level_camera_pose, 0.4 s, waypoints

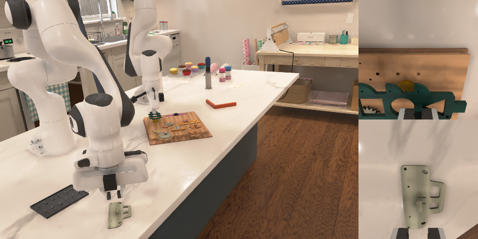R -213 498 765, 0 100 0, 99 0 16, 20. L -154 496 1477, -1 100 -1, -19 0 98, 7. Camera 567, -2 35 94, 100 6 0
R447625441500600500599500516020 L462624619499600499481500598007

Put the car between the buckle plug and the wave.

R447631441 L463628620491600498480500598000
